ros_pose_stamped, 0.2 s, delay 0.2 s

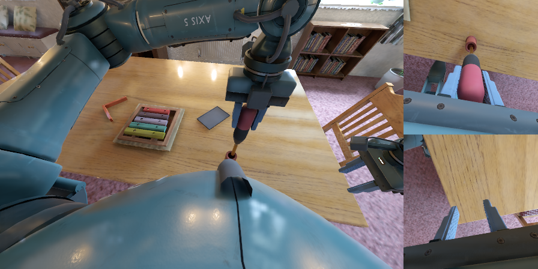R 299 -369 133, 0 0 -100, 100 0 0, 46. L 337 -50 262, -6 0 -100, 0 -100 0, 35. Base. Camera 102 13 506, 59 11 -80, 18 -98 0
right_pose: {position: {x: 0.2990, y: -0.3694, z: 0.1334}, orientation: {x: -0.708, y: -0.706, z: -0.001, w: 0.000}}
right_gripper: {position: 0.0456}
left_pose: {position: {x: 0.3367, y: -0.0498, z: 0.2620}, orientation: {x: 1.000, y: 0.001, z: -0.029, w: 0.002}}
left_gripper: {position: 0.0353}
base: {forward: 0.0000, left: 0.0000, turn_left: 0.000}

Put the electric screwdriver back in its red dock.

right_pose: {position: {x: 0.2989, y: -0.3693, z: 0.1334}, orientation: {x: -0.708, y: -0.706, z: -0.001, w: 0.000}}
left_pose: {position: {x: 0.3387, y: -0.0476, z: 0.2144}, orientation: {x: 1.000, y: 0.001, z: -0.029, w: 0.002}}
left_gripper: {position: 0.0000}
base: {forward: 0.0000, left: 0.0002, turn_left: 0.000}
